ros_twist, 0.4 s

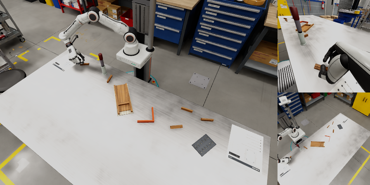R 386 -379 800, -29 41 -86, 82 58 0, 3, tips 25 49 155, 26 84 156, 9 61 102, -14 56 92, -30 56 81. Base. Camera 1157 757 1847, -53 -33 -78, -52 86 0

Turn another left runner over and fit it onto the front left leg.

twist: {linear: {x: 0.000, y: 0.000, z: -0.022}, angular: {x: 0.00, y: 0.00, z: -0.01}}
gripper: {position: 0.003}
thumb: {thumb_x: 0.000, thumb_y: 0.000, thumb_z: 0.000}
index: {index_x: 0.000, index_y: 0.000, index_z: 0.000}
middle: {middle_x: -0.002, middle_y: 0.001, middle_z: 0.008}
ring: {ring_x: 0.000, ring_y: 0.000, ring_z: 0.004}
little: {little_x: 0.000, little_y: 0.000, little_z: 0.004}
cmd_vel: {linear: {x: 0.000, y: 0.000}, angular: {z: 0.000}}
